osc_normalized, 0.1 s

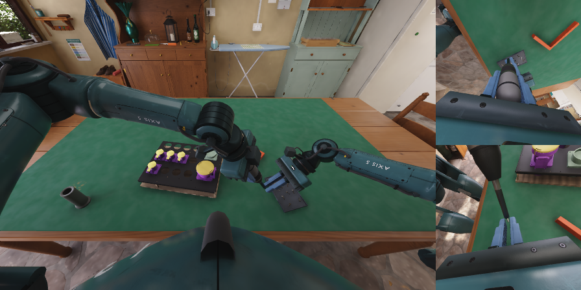R 374 -176 76, -19 70 -69, 97 26 0, 9. L 351 -96 202, 13 -48 -87, 90 -31 31, 35. Base. Head 0 44. Camera 112 0 535, 72 0 -70, 0 -100 0

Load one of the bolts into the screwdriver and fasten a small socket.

[0.000, 0.000, 0.000, 0.000, 0.000, 0.000, 0.83, 0.000, 0.000, 0.000, 0.000, 0.000, 0.000, 0.54, 0.000, 0.000, 0.000, 0.000, 0.000]
